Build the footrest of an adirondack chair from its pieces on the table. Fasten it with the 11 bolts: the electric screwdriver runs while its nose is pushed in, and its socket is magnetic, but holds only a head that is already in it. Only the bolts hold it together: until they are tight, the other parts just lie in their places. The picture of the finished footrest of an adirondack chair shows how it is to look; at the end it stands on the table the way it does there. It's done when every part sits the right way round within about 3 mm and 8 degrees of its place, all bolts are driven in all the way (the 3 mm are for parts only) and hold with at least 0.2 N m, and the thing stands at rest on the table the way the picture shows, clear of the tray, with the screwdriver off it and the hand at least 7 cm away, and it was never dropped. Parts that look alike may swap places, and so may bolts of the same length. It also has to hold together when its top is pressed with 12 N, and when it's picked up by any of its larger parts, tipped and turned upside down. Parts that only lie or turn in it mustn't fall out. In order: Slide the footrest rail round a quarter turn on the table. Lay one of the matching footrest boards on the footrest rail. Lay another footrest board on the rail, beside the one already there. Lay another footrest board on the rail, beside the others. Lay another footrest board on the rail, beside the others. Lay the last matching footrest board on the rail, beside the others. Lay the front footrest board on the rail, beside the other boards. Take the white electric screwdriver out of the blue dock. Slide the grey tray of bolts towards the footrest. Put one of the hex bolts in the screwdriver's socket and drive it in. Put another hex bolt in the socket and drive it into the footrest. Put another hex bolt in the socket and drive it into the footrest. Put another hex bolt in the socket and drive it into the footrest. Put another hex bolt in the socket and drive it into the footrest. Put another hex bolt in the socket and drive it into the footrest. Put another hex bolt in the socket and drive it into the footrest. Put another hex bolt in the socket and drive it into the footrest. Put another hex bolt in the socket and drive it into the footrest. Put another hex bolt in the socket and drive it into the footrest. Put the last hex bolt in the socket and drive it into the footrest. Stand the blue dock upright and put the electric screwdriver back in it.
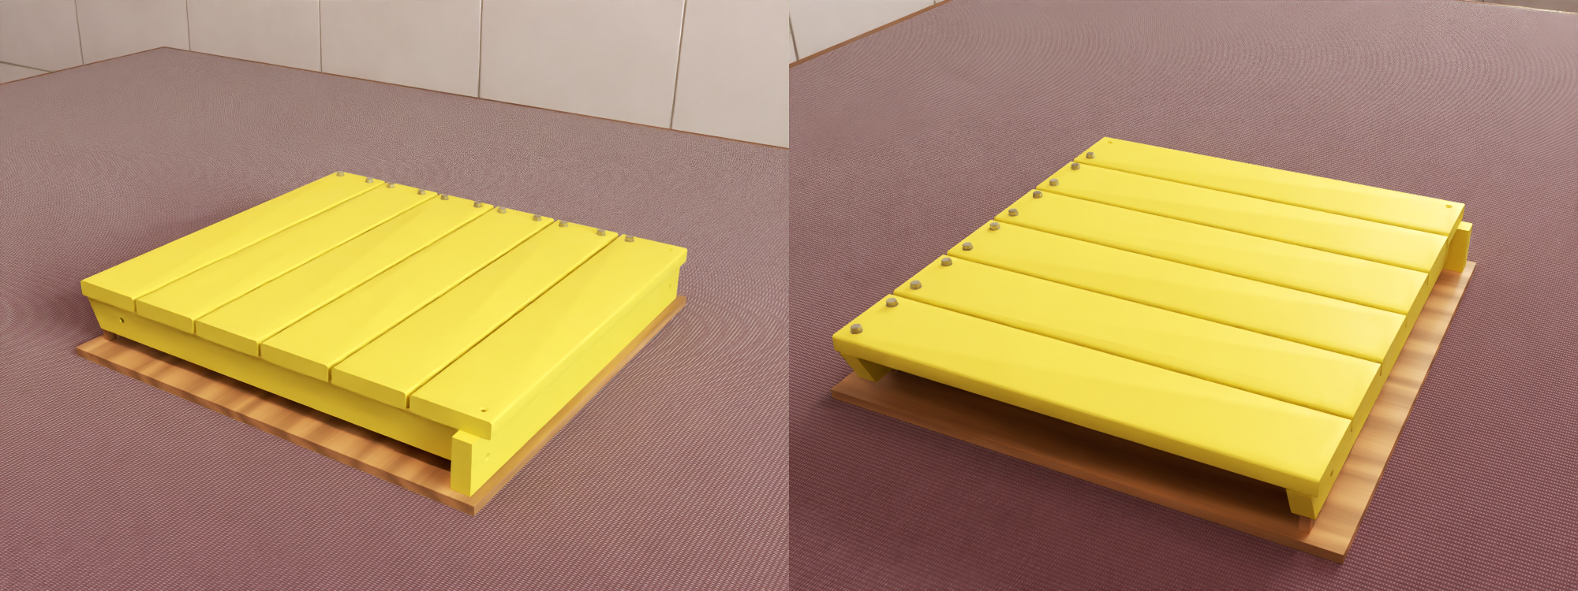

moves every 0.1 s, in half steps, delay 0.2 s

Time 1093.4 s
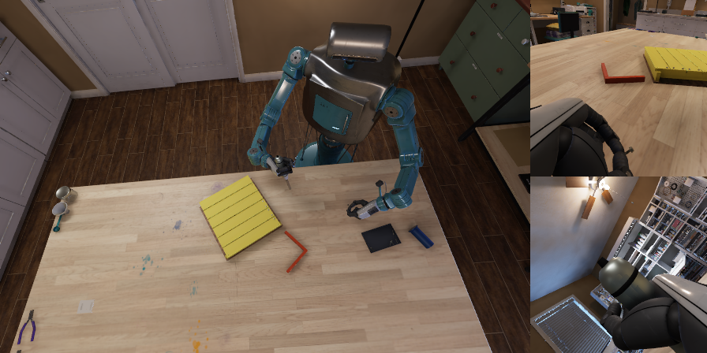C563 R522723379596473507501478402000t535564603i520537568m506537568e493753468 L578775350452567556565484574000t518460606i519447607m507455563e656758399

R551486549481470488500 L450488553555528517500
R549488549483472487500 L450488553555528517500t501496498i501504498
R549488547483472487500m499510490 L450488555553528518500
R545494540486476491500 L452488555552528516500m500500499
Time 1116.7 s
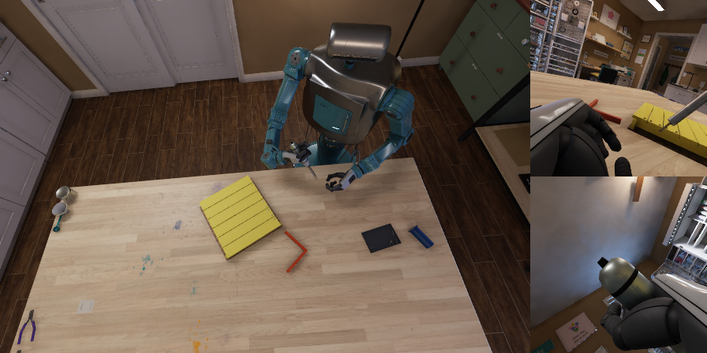C563 R533717395586464537522460411000t535564603i520537568m506537568e498755468 L555768375413546516526515595003t518466606i518439608m506457574e656764436

R443504453517530513500 L429510462507512476500
R444504457517530515500 L415510456508514472500
R444504457517530515500 L406508452508516470500
R444504457519530514500e460476513 L402508451510516467500
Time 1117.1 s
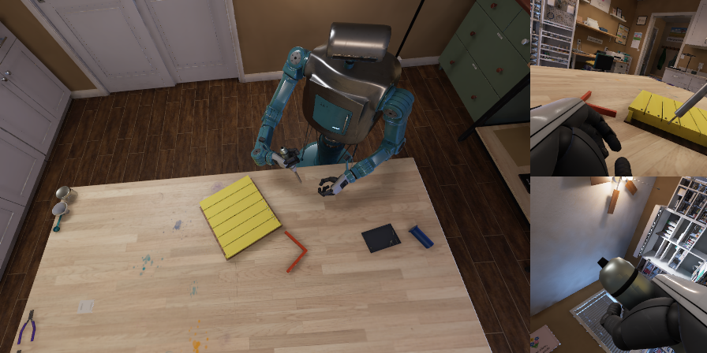C563 R522718384594469515507474404000t535564603i520537568m506537568e491752469 L543771368422557525534506594003t518466606i518439608m506457574e640770420

R444504455519530514500m500509490 L400508451510514467500
R444502455517530515500 L400506453508514470500e394456393
R447502454517530515500 L404508453508516470500e404438393
R449502453520530516500 L417508454506514472500e418428403
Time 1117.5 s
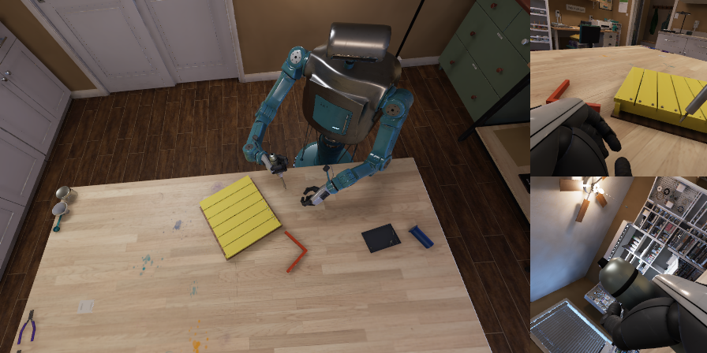C563 R510720374597478491488487402000t535564603i520537568m506537568e484747471 L522773359440571537544491589003t518466606i518439608m506457574e616765397

R451502453520530516500 L429504462506510478500e428430427
R454504456517528515500 L448502474505506485500e445442452
R459512462515526513500 L466502485502504489500
R467522468512522510500 L482502492501502496500e482478483
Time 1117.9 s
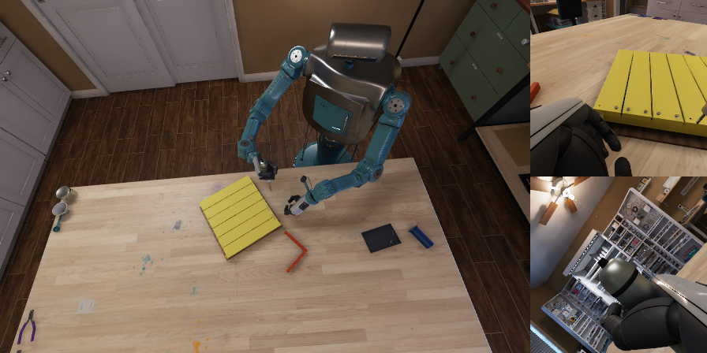C563 R499721363595491469468498405000t535564603i520537568m506537568e478741470 L507775350458578546549477584003t518466606i518439608m506457574e600751381

R474528475510516508500m499509489
R482530483508510507500 L500500498500500500500
R492530491
R497526496
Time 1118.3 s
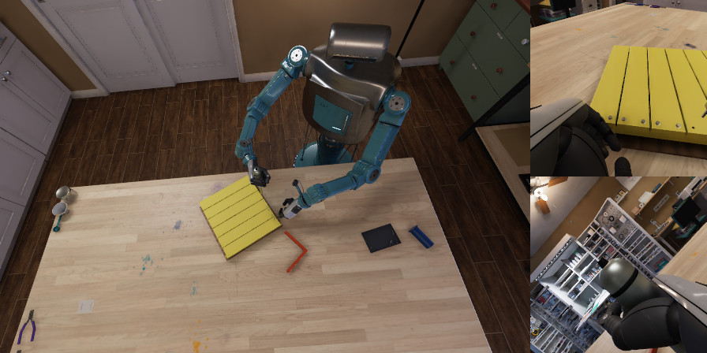C563 R492726356590499456456503410000t535564603i520537568m505537568e477739469 L503776349461579548550474583003t518466606i518439608m506457574e598748378

R500518500
R500510500m501509490
R500504500502502502500
hold
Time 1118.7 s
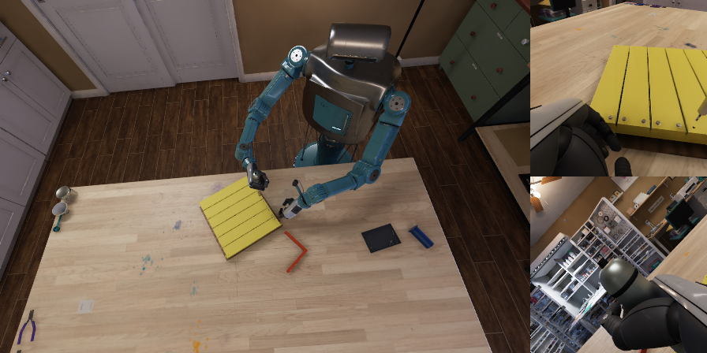C563 R492731356589500455455503411000t535564603i520537568m505537567e478740468 L503776349462579548550474583003t518466606i518439608m506457574e598748378

hold
hold
hold
hold
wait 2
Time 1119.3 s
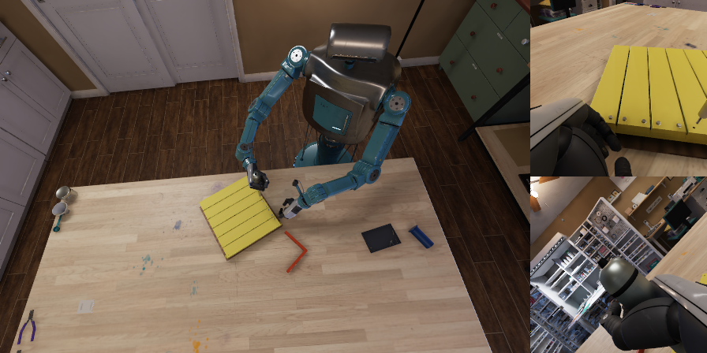C563 R492732356589500454454504411000t535564603i520537568m506537568e478740469 L503776349462579548550474583003t518466606i518439608m506457574e598748378

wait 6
Rm500510490
hold
hold
hold
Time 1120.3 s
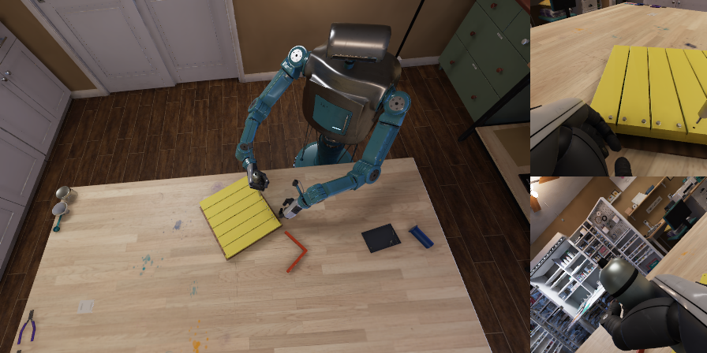C563 R492732356589500454454504411000t535564603i520537568m505537568e478740469 L503776349462579548550474583003t518466606i518439608m506457574e598748378

hold
hold
hold
hold
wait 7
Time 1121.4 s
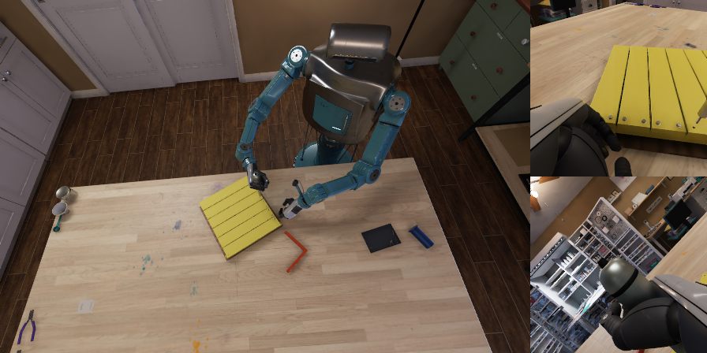C563 R492732356589500454454504411000t535564603i520537568m505537568e478740469 L503776349462579548550474583003t518466606i518439608m506457574e598748378

hold
Rm500509489
hold
hold
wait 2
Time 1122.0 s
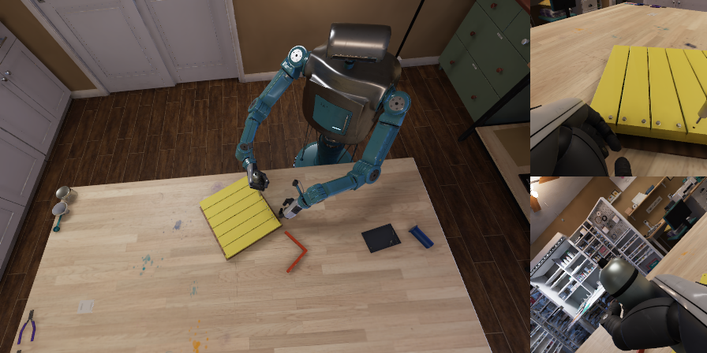C563 R492732356589500454454504411000t535564603i520537568m505537568e478740469 L503776349462579548550474583003t518466606i518439608m506457574e598748378

hold
hold
hold
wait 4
Ri502507488
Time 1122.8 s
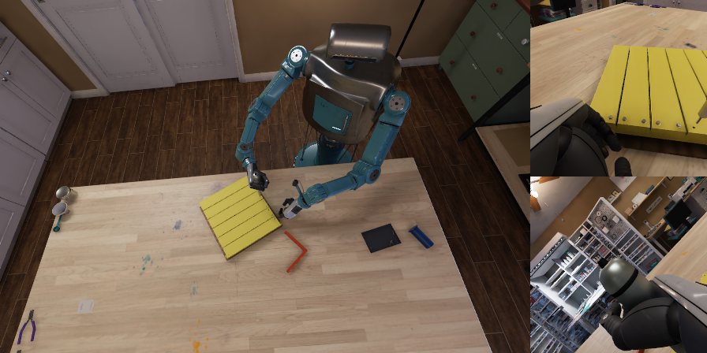C563 R492732356589500454454504411000t535564603i520537568m505537568e478740469 L503776349462579548550474583003t518466606i518439608m506457574e598748378

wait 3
Ri501508489
hold
Rm500510490
hold
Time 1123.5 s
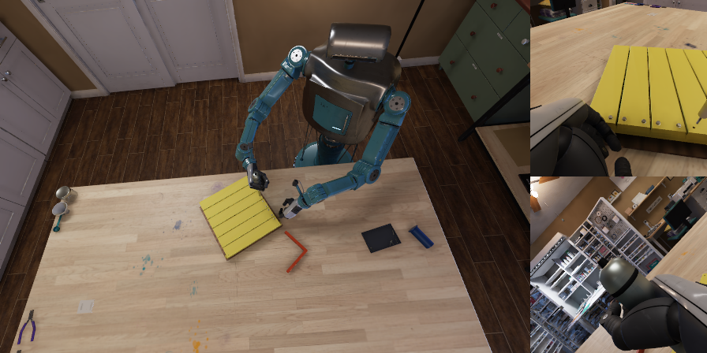C563 R492732356589500454454504411000t535564603i520537568m505537567e478740469 L503776349462579548550474583003t518466606i518439608m506457574e598748378

hold
hold
hold
hold
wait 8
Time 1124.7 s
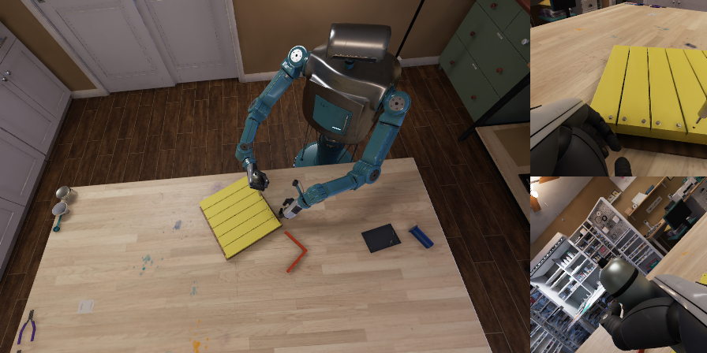C563 R492732356589500454454504411000t535564603i520537568m505537568e478740469 L503776349462579548550474583003t518466606i518439608m506457574e598748378

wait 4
Ri501508490
hold
hold
hold
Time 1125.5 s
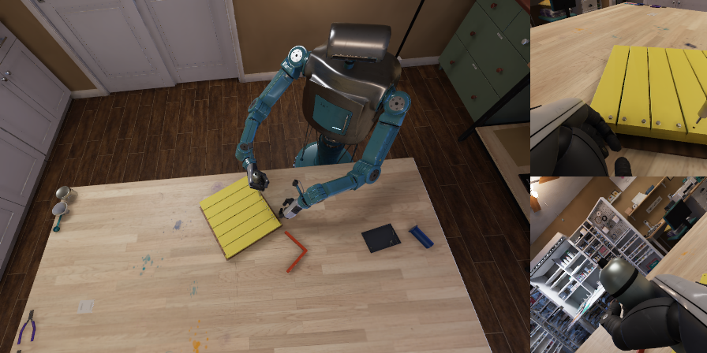C563 R492732356589500454454504411000t535564603i520537569m505537568e478740469 L503776349462579548550474583003t518466606i518439608m506457574e598748378

hold
hold
hold
hold
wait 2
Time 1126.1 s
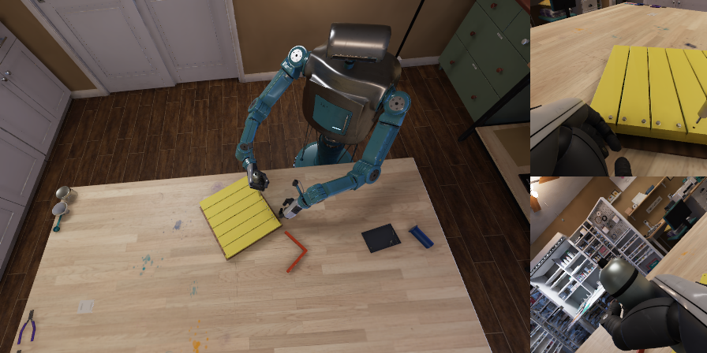C563 R492732356589500454454504411000t535564603i520537569m505537568e478740469 L503776349462579548550474583003t518466606i518439608m506457574e598748378

hold
hold
hold
hold
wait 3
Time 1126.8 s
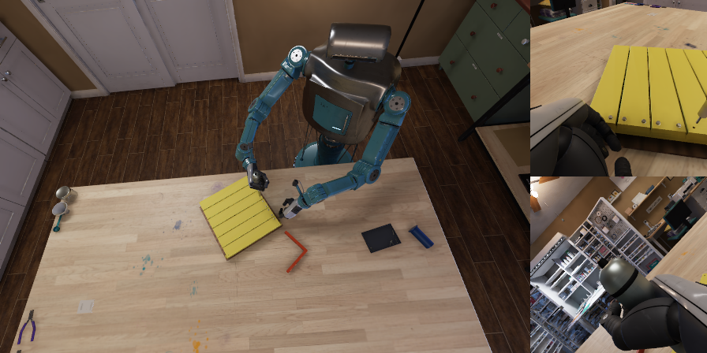C563 R492732356589500454454504411000t535564603i520537569m505537568e478740469 L503776349462579548550474583003t518466606i518439608m506457574e598748378

Ri501508489
hold
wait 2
Ri502508489
hold
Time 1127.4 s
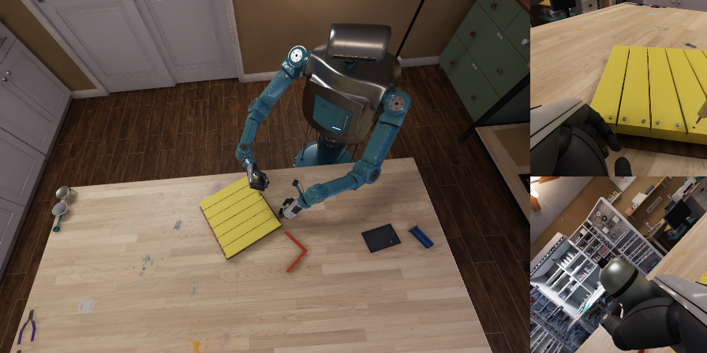C563 R492732356589500454454504411000t535564603i520537568m505537568e478740469 L503776349462579548550474583003t518466606i518439608m506457574e598748378

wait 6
Ri501508489
hold
Rm501509489
hold
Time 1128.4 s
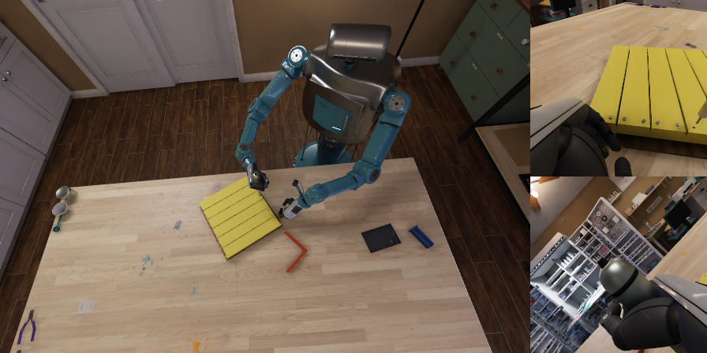C563 R492732356589500454454504411000t535564603i520537568m505537568e478740469 L503776349462579548550474583003t518466606i518439608m506457574e598748378

hold
Rm500509489
hold
hold
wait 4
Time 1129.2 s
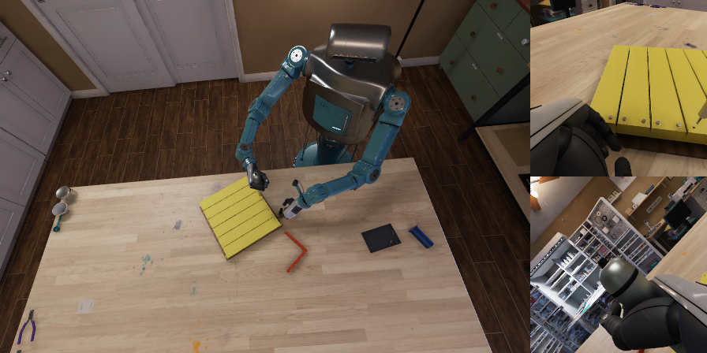C563 R492732356589500454454504411000t535564603i520537568m506537568e478740469 L503776349462579548550474583003t518466606i518439608m506457574e598748378

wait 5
Rm499509489
hold
hold
hold
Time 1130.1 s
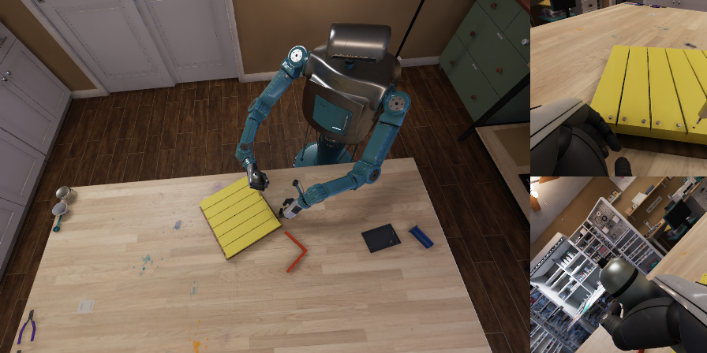C563 R492732356589500454454504411000t535564603i520537568m505537567e478740469 L503776349462579548550474583003t518466606i518439608m506457574e598748378

hold
hold
Rm501509490
hold
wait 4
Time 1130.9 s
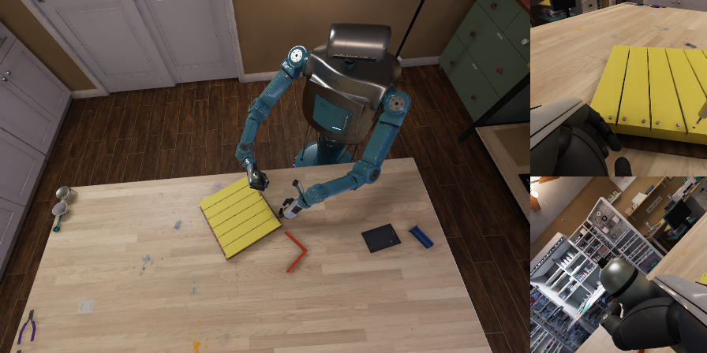C563 R492732356589500454454504411000t535564603i520537568m506537568e478740469 L503776349462579548550474583003t518466606i518439608m506457574e598748378

hold
hold
hold
hold
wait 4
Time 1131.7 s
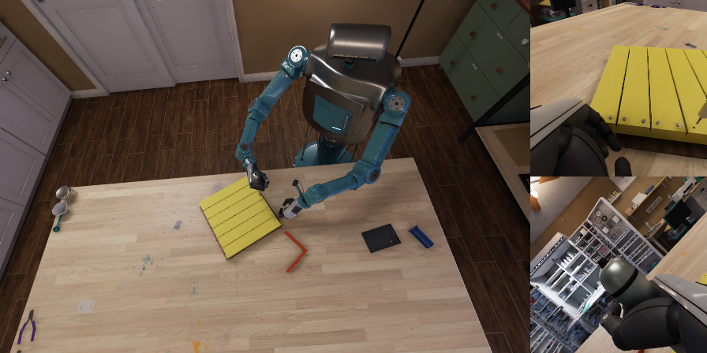C563 R492732356589500454454504411000t535564603i520537568m506537568e478740469 L503776349462579548550474583003t518466606i518439608m506457574e598748378

hold
Rm500510490
hold
hold
hold
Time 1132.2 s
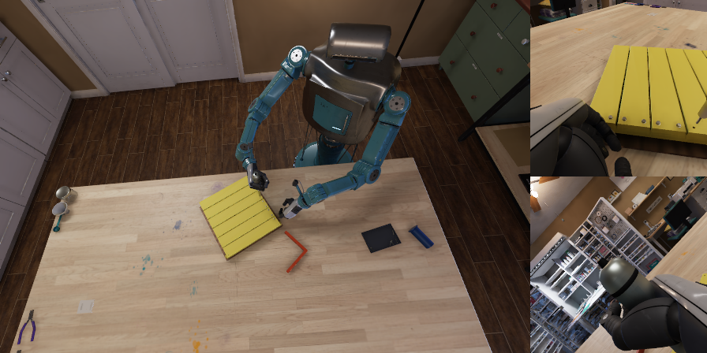C563 R492732356589500454454504411000t535564603i520537568m506537568e478740469 L503776349462579548550474583003t518466606i518439608m506457574e598748378

hold
Ri501507488
hold
hold
Rm499509489
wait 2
Ri501508489
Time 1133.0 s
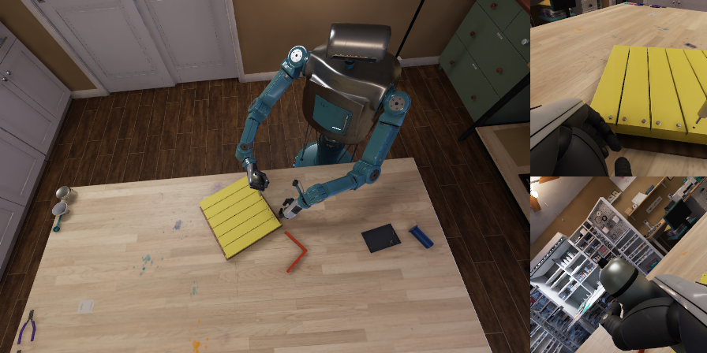C563 R492732356589500454454504411000t535564603i520537568m505537567e478740469 L503776349462579548550474583003t518466606i518439608m506457574e598748378

hold
Rm501510490
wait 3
R500502502
R500508502
R500510500
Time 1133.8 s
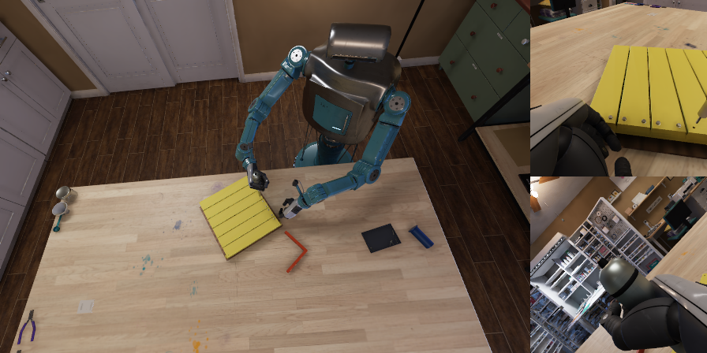C563 R492732356589500454454504411000t535564603i520537568m506537568e478740469 L503776349462579548550474583003t518466606i518439608m506457574e598748378

R502508500
R500506500
R500506500
R502506500
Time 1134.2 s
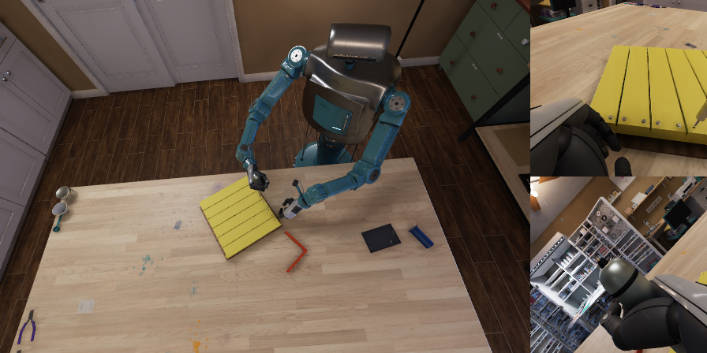C563 R492734356589500454454504411000t535564603i520537568m506537568e479741469 L503776349462579548550474583003t518466606i518439608m506457574e598748378

R504506499
R504506501
R504508501
R504506501i502508489
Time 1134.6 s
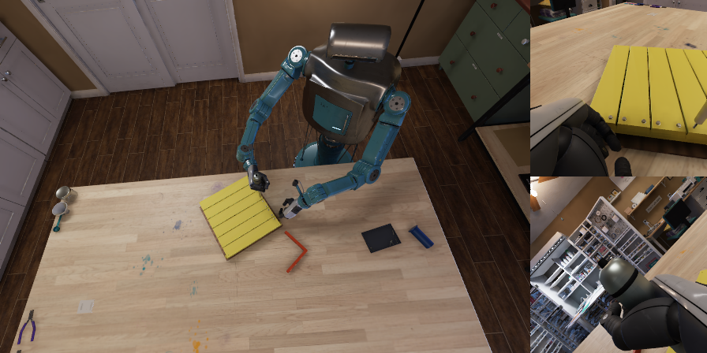C563 R492735356589501454454504411000t535564603i520537568m506537568e480742469 L503776349462579548550474583003t518466606i518439608m506457574e598748378

hold
hold
hold
hold
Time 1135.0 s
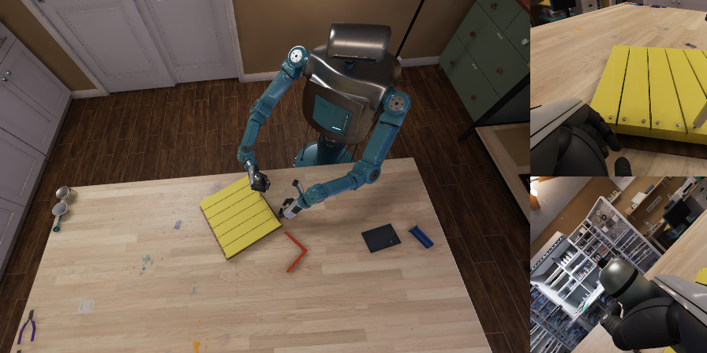C563 R493736356589501454454504411000t535564603i520537568m506537568e480742469 L503776349462579548550474583003t518466606i518439608m506457574e598748378

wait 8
Ri501508490
hold
hold
hold
Ri501508489
hold
hold
Rm500509489
R500502500
R500506500
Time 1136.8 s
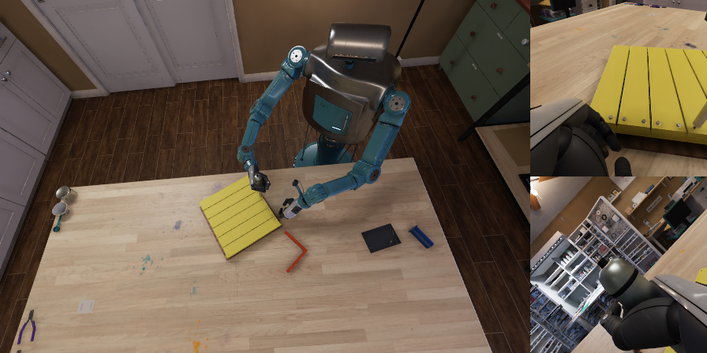C563 R493736356589501454454504411000t535564603i520537569m506537568e480742469 L503776349462579548550474583003t518466606i518439608m506457574e598748378

R500508500
R500508500
R500508500
R500508500
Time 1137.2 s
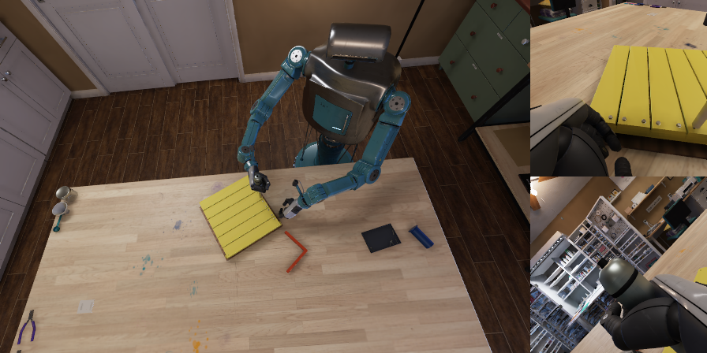C563 R493737356589501454454504411000t535564603i520537568m505537568e481743469 L503776349462579548550474583003t518466606i518439608m506457574e598748378

hold
hold
hold
R500508500e513510495
R500510500
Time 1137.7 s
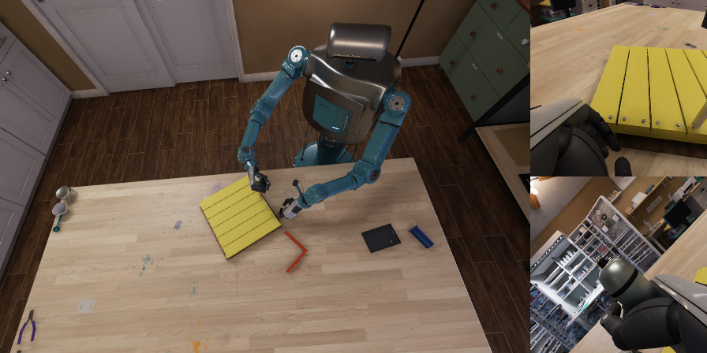C563 R493738356589502454454504411000t535564603i520537568m505537568e481743469 L503776349462579548550474583003t518466606i518439608m506457574e598748379

hold
R498510500
R498510500
R498510500m500510490
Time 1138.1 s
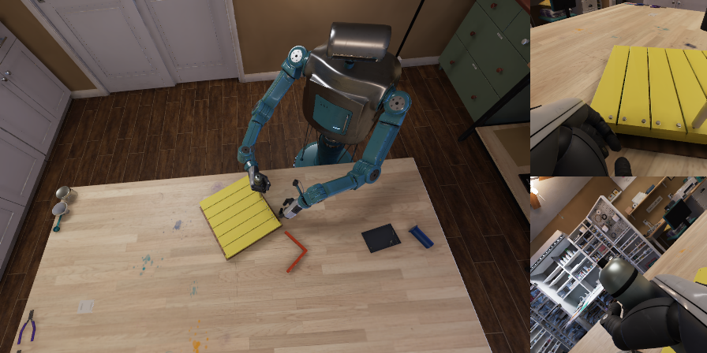C563 R493738356589502454454503411000t535564603i520537568m505536567e482744468 L503776349462579548550474583003t518466606i518439608m506457574e598748379

hold
hold
R498510500
hold
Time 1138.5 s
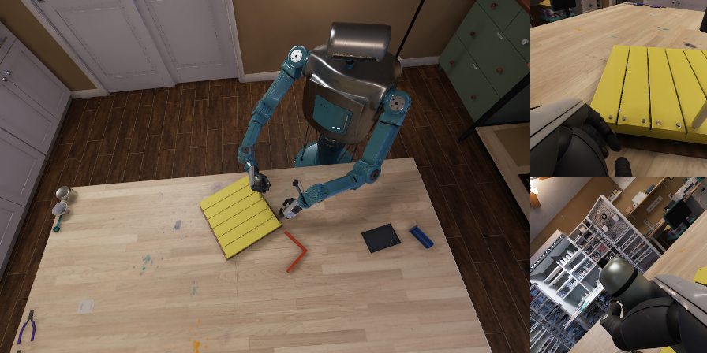C563 R493738356589502454454503411000t535564603i520537568m505537567e482744468 L503776349462579548550474583003t518466606i518439608m506457574e598748379

R500510500
hold
R500510502 L507500496498502500500
R498510502 L517498492496502499500
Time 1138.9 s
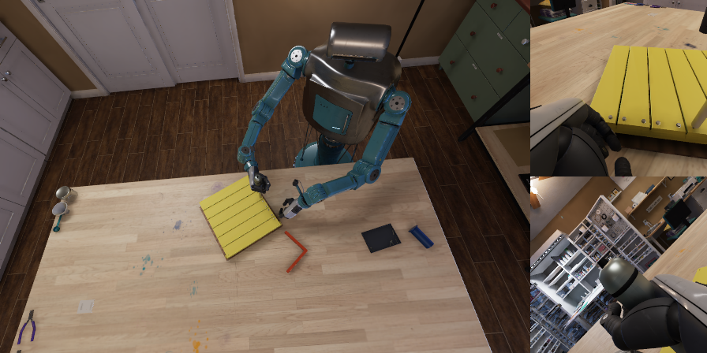C563 R493738356589502454454503411000t535564603i520537568m505537567e482744468 L503775349462579548550474583003t518466606i518439608m506457574e598748379

L532496485493504497500
R498510500 L543496479493506497500
R500512500i502508489 L559496469489510496500
L572494464487512495500
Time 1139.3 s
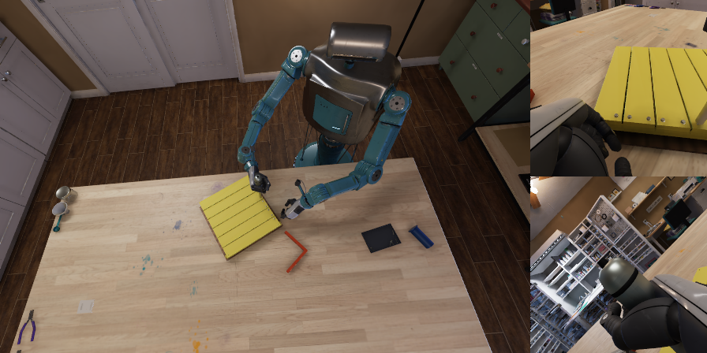C563 R493739356589502454454503411000t535564603i520537568m505537568e482744468 L508775347463581545551477583003t518466606i518439608m506457574e603748377

L584494460485514495500
L589496459485514495500
L591498456484514493500
Ri501508489 L591496456484514493500
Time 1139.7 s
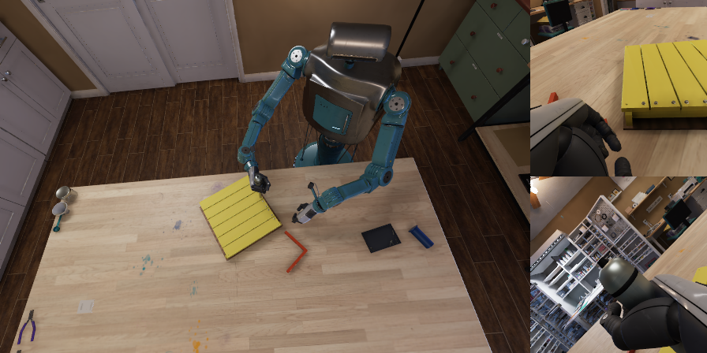C563 R493739356589502454454503411000t535564603i520537568m506537568e482744468 L524774339470587540558484580003t518466606i518439608m506457574e617748373

R498510500 L589494457484514493500
L587492457485512495500
R500510500 L587492457485512495500
L589492459484514493500
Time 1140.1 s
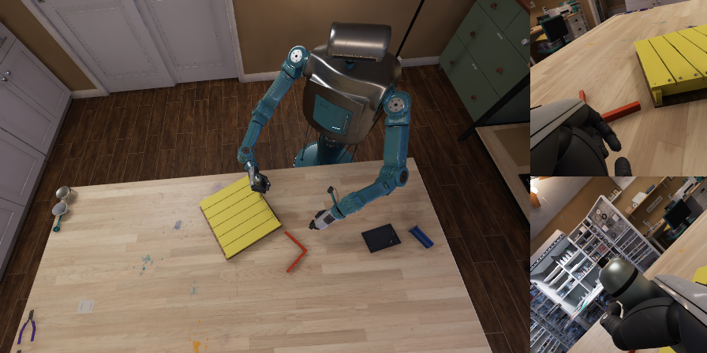C563 R493739356589502454454503411000t535564603i520537568m506537568e482744468 L544773330477592531565490576003t518466606i518439608m506457574e631745371

L588494459484514493500
R498512500 L588494459484514493500
L588494459482514493500
L588496461483514495500
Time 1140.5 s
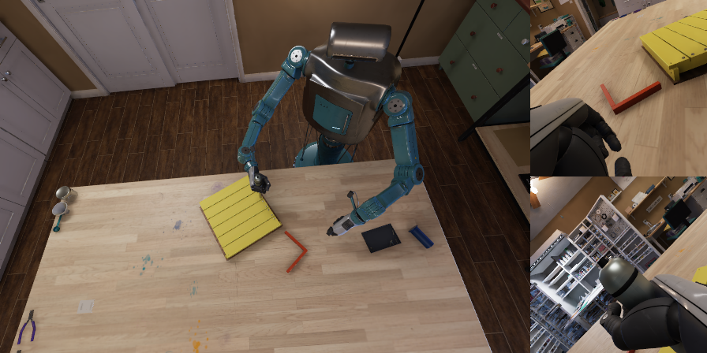C563 R493739356589502454454503411000t535564603i520537568m506537568e482744468 L563772321484596522572496570003t518466606i518439608m506457574e644741371

L590496461485512495500
L591496458484512493500
Ri501508489 L589496457484514493500
R500510502 L586498460484514493500
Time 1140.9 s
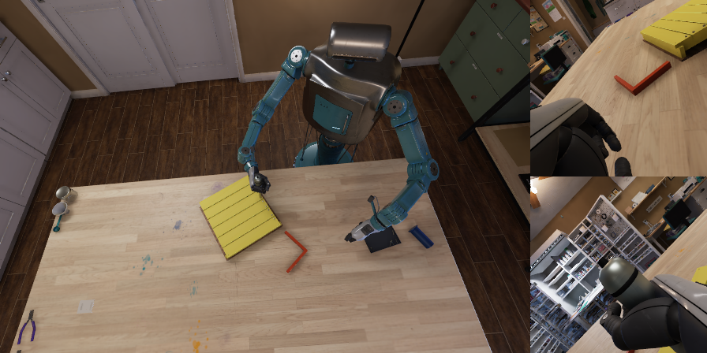C563 R493739356589502454454503411000t535564603i520537568m506537568e482744468 L582770312489599511578502563003t518466606i518439608m506457574e656735372

Rm499510490 L576504464487512495500
R500512500 L565510468489510494500
L550516473491506496500
L535520480493504497500
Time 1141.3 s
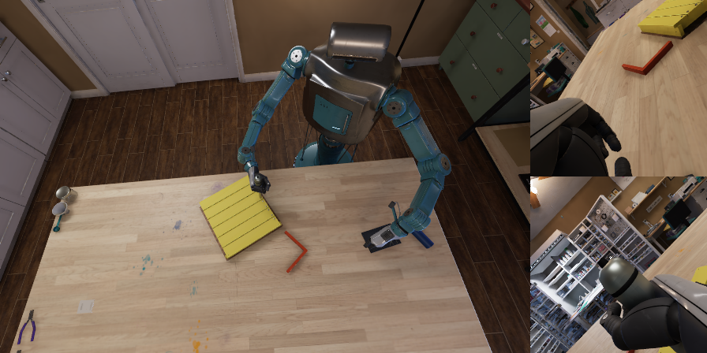C563 R493739356589502454454503411000t535564603i520537568m505537568e483744468 L599771304494600501584505555003t518466606i518439608m506457574e662731374

L520520488496502499500
L507518494
L500512498
Rm500509490
